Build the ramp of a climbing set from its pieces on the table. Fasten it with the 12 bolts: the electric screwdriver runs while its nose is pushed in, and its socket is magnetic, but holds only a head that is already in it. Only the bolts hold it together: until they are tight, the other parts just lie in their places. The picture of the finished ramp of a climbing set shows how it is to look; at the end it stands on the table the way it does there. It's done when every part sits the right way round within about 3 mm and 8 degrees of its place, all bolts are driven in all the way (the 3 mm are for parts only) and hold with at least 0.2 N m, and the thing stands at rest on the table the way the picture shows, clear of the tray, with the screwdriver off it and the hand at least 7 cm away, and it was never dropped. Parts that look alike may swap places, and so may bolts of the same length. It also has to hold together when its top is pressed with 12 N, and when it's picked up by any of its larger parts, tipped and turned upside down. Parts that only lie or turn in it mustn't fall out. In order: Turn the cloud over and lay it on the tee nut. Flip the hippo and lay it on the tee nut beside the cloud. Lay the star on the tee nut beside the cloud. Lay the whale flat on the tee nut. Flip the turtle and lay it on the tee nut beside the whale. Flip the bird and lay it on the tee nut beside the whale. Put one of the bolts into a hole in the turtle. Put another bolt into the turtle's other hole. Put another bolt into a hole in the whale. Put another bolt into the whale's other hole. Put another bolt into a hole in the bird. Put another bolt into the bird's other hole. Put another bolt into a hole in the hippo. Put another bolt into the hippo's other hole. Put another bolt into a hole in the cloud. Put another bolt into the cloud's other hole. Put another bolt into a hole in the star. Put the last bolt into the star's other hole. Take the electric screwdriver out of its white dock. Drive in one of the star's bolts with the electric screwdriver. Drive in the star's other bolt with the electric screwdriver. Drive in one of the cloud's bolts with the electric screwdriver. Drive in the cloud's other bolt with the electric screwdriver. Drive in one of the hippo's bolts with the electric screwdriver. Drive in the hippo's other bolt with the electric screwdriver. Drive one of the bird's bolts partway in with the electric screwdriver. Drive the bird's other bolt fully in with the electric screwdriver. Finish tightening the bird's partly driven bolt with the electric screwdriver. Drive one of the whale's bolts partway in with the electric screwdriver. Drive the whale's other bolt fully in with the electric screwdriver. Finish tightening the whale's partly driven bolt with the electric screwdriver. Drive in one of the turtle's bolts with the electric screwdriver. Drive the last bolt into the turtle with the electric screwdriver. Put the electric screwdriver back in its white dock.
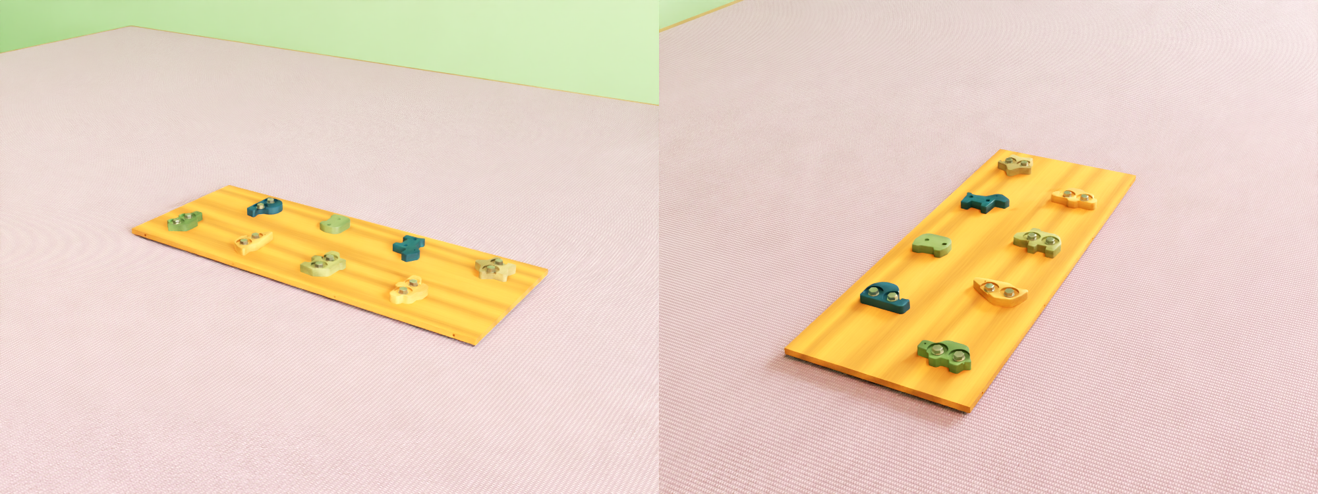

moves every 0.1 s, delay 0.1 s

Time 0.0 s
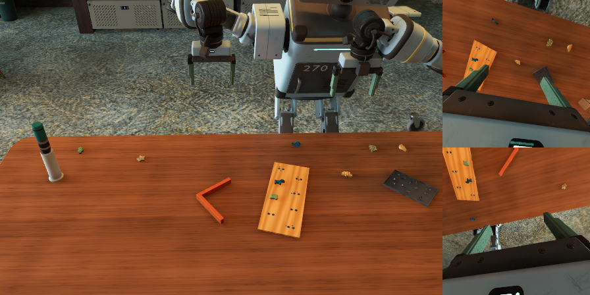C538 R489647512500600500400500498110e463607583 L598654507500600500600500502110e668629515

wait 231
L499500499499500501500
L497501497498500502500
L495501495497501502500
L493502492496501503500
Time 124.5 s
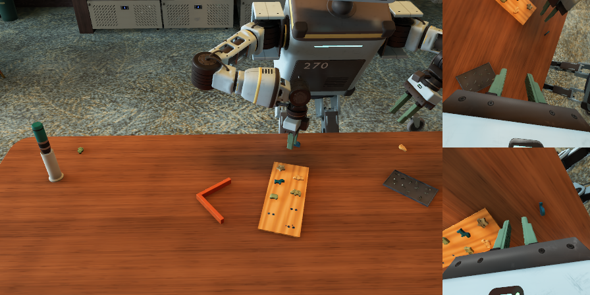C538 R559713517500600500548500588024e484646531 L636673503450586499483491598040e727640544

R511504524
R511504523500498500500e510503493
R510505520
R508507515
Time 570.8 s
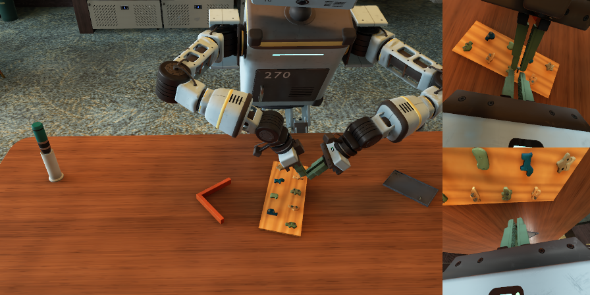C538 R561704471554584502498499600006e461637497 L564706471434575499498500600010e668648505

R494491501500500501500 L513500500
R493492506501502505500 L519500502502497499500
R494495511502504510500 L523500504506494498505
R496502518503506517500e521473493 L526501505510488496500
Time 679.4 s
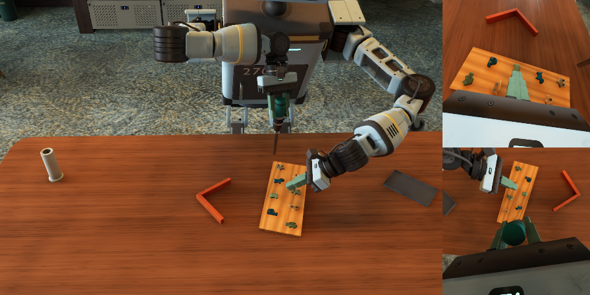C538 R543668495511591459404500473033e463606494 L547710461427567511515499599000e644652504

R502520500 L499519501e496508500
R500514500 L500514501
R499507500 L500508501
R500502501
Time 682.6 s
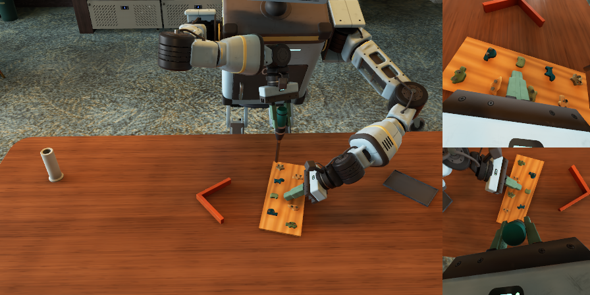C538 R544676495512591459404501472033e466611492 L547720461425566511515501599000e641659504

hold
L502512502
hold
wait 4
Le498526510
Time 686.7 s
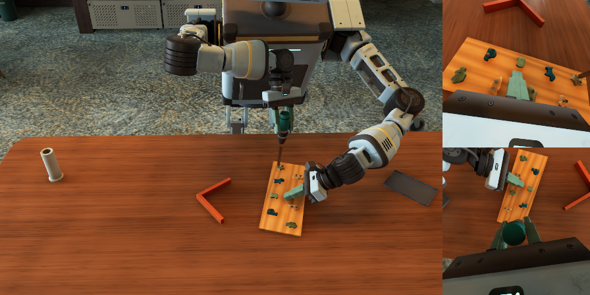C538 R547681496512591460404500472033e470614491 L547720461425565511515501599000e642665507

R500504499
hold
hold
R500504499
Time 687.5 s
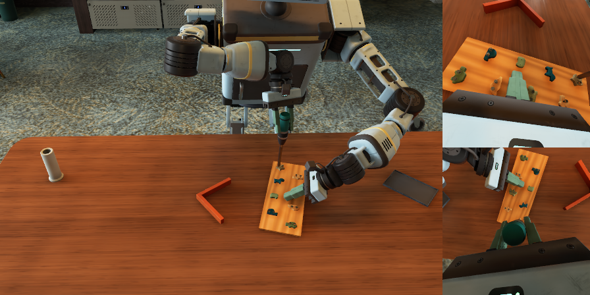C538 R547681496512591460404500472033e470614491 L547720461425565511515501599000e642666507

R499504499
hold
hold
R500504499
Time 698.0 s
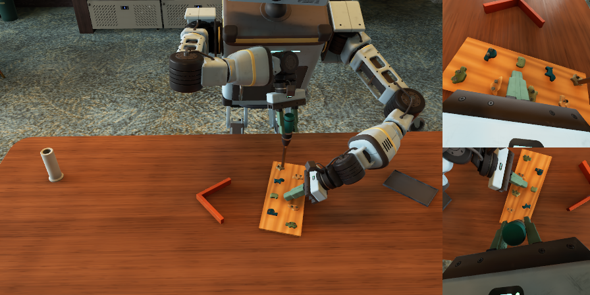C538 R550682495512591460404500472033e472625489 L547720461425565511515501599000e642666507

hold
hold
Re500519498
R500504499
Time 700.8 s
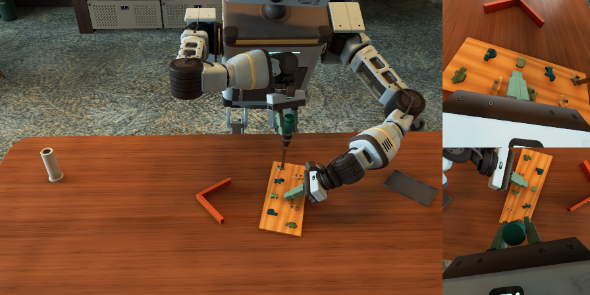C538 R550683495512591459404500471033e472630488 L547720461425565511515501599000e642667507

hold
R500504499
hold
hold
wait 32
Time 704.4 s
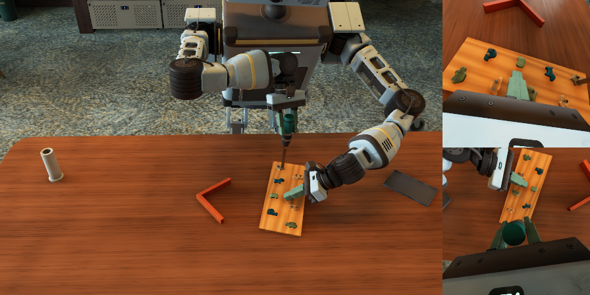C538 R550683495512591459404500472033e472630488 L547720461425565511515501599000e642667507

hold
hold
hold
hold
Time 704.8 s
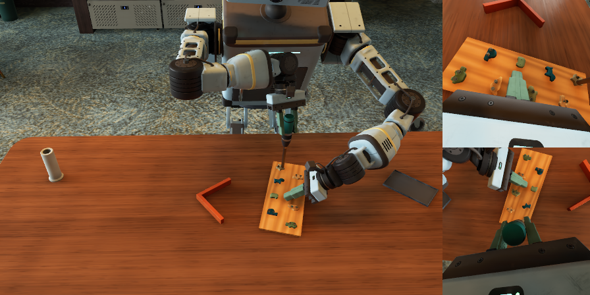C538 R550683495512591459404500472033e472630488 L547720461425565511515501599000e642667507

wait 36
R500503499
R500502498
R500499498
R500495498
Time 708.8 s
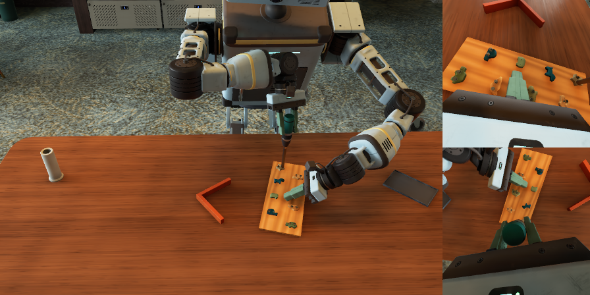C538 R550682495512591460404500472033e472630488 L547720461425565511515501599000e642667507

R501492497
R503486496
R510487489
R517489480
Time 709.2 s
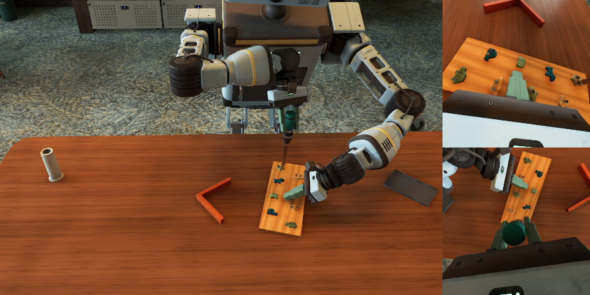C538 R551678494512591460404500472033e472628488 L547720461425565511515501599000e642667507

R520494476
R520499477
R514503483
R507505491
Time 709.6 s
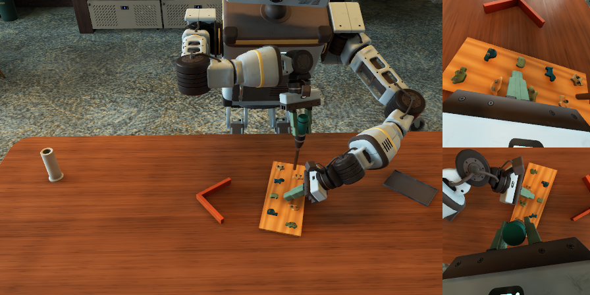C538 R559677484511591460404500472033e477627488 L547720461425565511515501599000e642667507

R503504496
hold
hold
hold
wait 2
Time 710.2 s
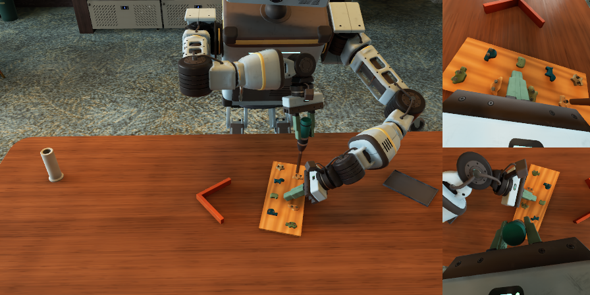C538 R560678483512591460404500472033e479628488 L547720461425565511515501599000e642667507

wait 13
R500501499
R500503499
R500504499
R500504499
R500504499
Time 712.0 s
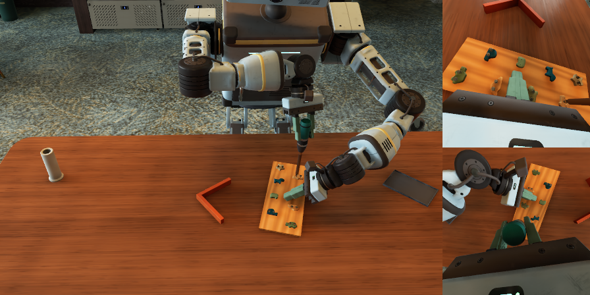C538 R560679483512591460404500472033e479628488 L547720461425565511515501599000e642667507

R500505499
R500505499
R500505499
R500505499
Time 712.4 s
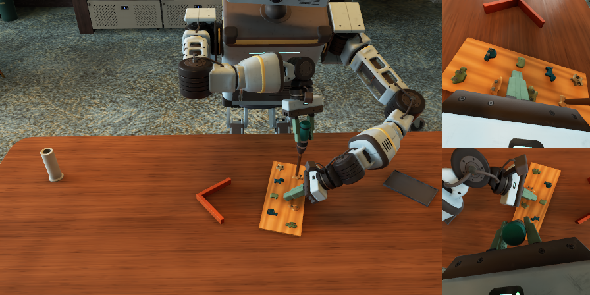C538 R560681483512591460404500472033e479629488 L547720461425565511515501599000e642667507

R500505499
hold
hold
hold
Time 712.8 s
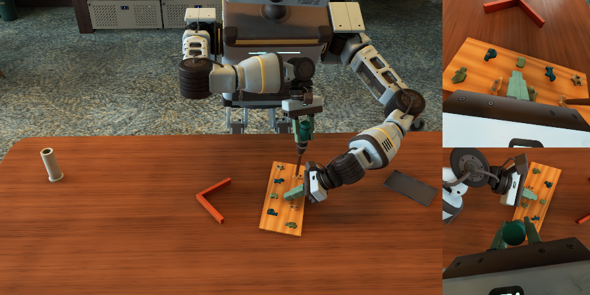C538 R560681483512591460404500472033e479629488 L547720461425565511515501599000e642667507

R500504498
hold
R500505499
hold
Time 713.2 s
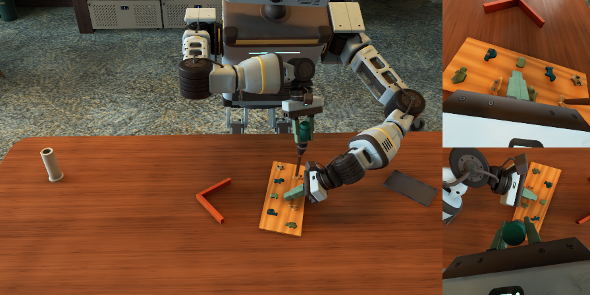C538 R560681483512591460404500472033e479630488 L547720461425565511515501599000e642667507

hold
R500504499
hold
R500505499
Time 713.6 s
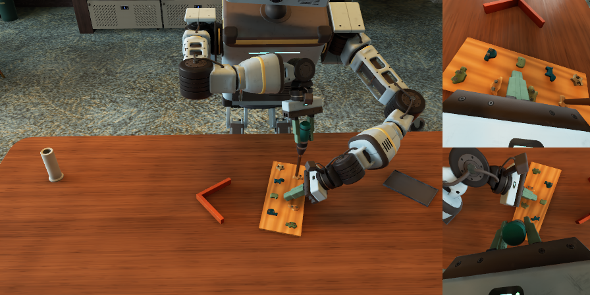C538 R561682483512591460404500472033e479630488 L547720461425565511515501599000e642667507

hold
hold
hold
hold
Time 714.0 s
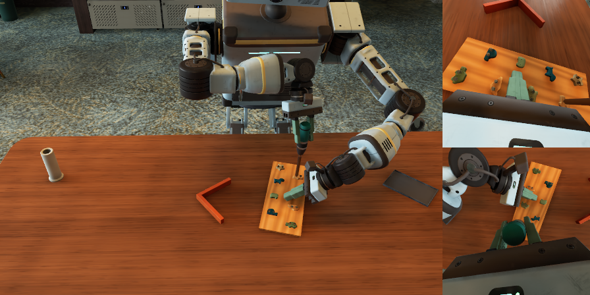C538 R561682483512591460404500472033e479630488 L547720461425565511515501599000e642667507

hold
hold
hold
hold
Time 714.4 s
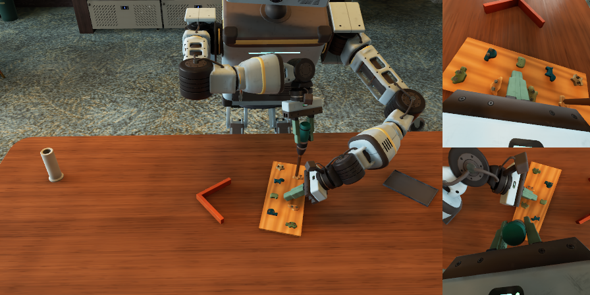C538 R561682483512591460404500472033e479630488 L547720461425565511515501599000e642667507

hold
hold
R500504499
R500505499
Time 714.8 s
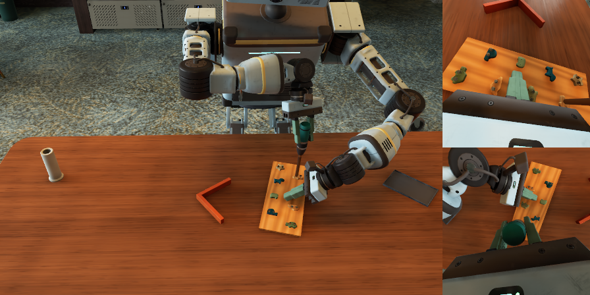C538 R561682483512591460404500472033e479630488 L547720461425565511515501599000e642667507

hold
hold
hold
hold
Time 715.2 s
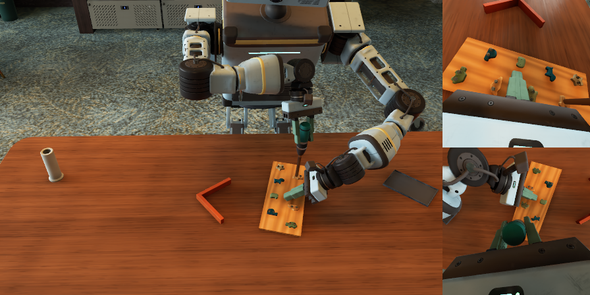C538 R560682483512591459404500472033e479630488 L547720461425565511515501599000e642667507

hold
R500505499
hold
hold
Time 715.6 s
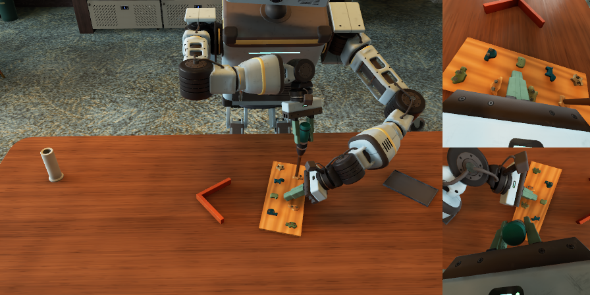C538 R560682483512591459404500472033e479630488 L547720461425565511515501599000e642667507

hold
hold
hold
R500505498
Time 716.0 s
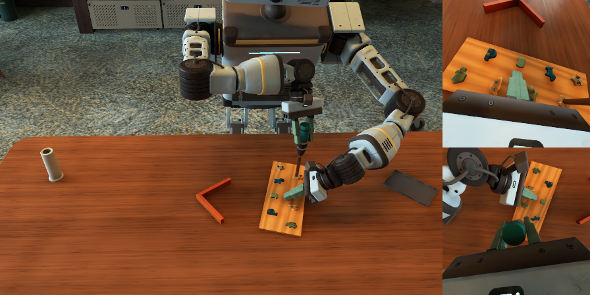C538 R560682483512591459404500472033e479630488 L547720461425565511515501599000e642667507

hold
hold
R500504499
hold
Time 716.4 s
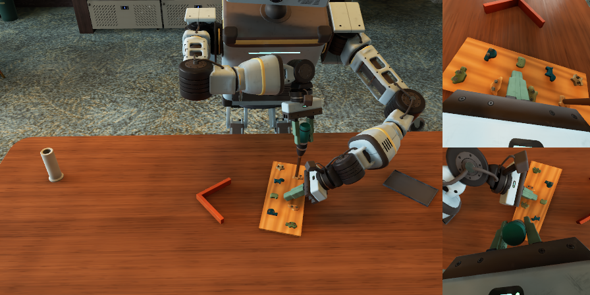C538 R560683483512591460404500472033e479630488 L547720461425565511515501599000e642667507

hold
R500505499
hold
hold
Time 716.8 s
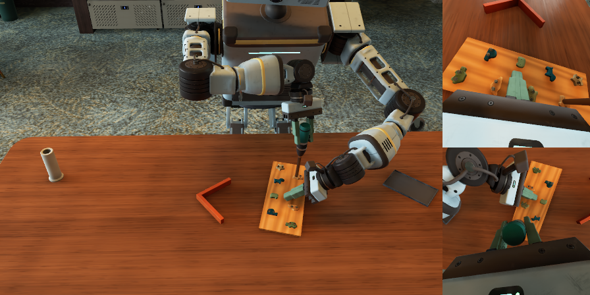C538 R560683483512591460404500472033e479630488 L547720461425565511515501599000e642667507

hold
hold
R500505498
hold
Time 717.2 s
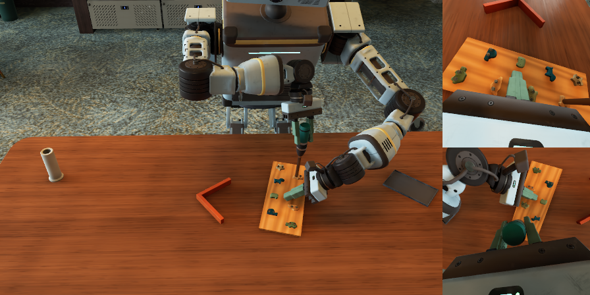C538 R560683483512591460404500472033e479630488 L547720461425565511515501599000e642667507

hold
hold
R500504499
R500502499
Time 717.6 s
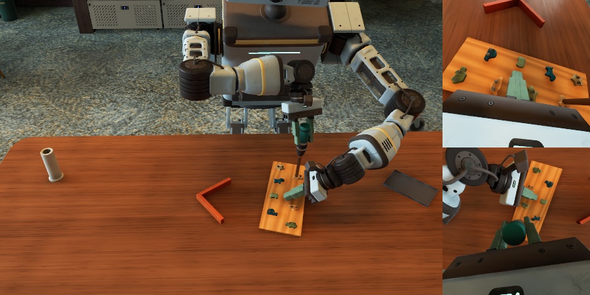C538 R560683483512591460404500472033e479630488 L547720461425565511515501599000e642667507

R500500498
R500497498
R501493498
R503488498
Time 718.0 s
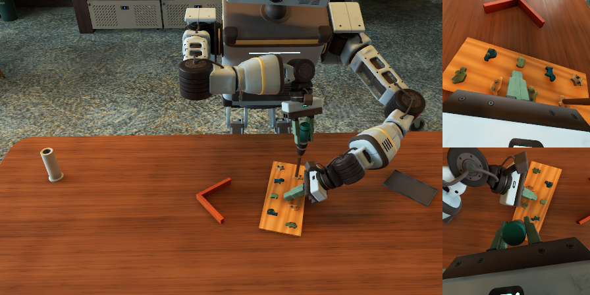C538 R560682483512591460404500472033e479630488 L547720461425565511515501599000e642667507

R506486498
R508493497
R508498496
hold
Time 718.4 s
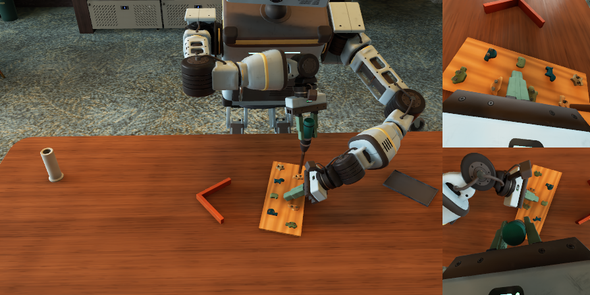C538 R563678482512591460404500472033e481628488 L547720461425565511515501599000e642667507

hold
hold
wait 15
R500501499
R500503499
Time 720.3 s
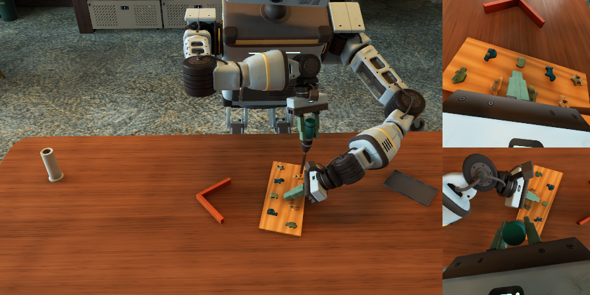C538 R564678482512591460404500472033e482628488 L547720461425565511515501599000e642667507

R500505499
R501505499
R501504499
R500504499
